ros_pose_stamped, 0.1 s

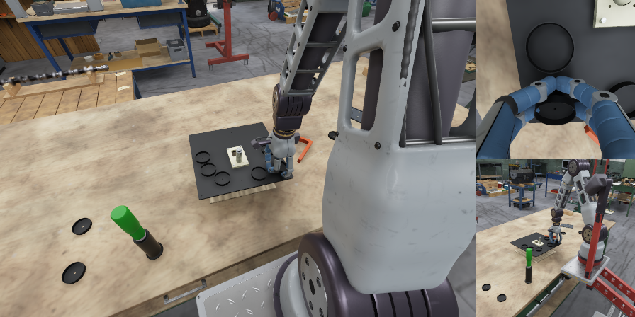R 640 -104 100, 0 1 -100, 99 -11 0, 0, tips 19 -5 146, 18 6 146, -18 28 146, -18 -29 146. Base. Head -21 48. Camera 287 162 614, 63 -24 -74, -36 -93 0
pose: {position: {x: 0.6399, y: -0.1043, z: 0.0999}, orientation: {x: -0.745, y: -0.668, z: -0.004, w: 0.002}}
gripper: {position: 0.0000}
thumb: {thumb_x: 0.0186, thumb_y: -0.0047, thumb_z: 0.1458}
index: {index_x: 0.0184, index_y: 0.0063, index_z: 0.1463}
middle: {middle_x: -0.0184, middle_y: 0.0277, middle_z: 0.1462}
ring: {ring_x: -0.0184, ring_y: -0.0291, ring_z: 0.1462}
base: {forward: 0.0000, left: 0.0000, turn_left: 0.000}
head: {pan: -0.365, tilt: 0.838}

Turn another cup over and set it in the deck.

pose: {position: {x: 0.6401, y: -0.1038, z: 0.0998}, orientation: {x: -0.745, y: -0.668, z: -0.004, w: 0.002}}
gripper: {position: 0.0131}
thumb: {thumb_x: 0.0186, thumb_y: -0.0213, thumb_z: 0.1463}
index: {index_x: 0.0184, index_y: 0.0203, index_z: 0.1458}
middle: {middle_x: -0.0184, middle_y: 0.0267, middle_z: 0.1457}
ring: {ring_x: -0.0184, ring_y: -0.0271, ring_z: 0.1457}
head: {pan: -0.367, tilt: 0.839}
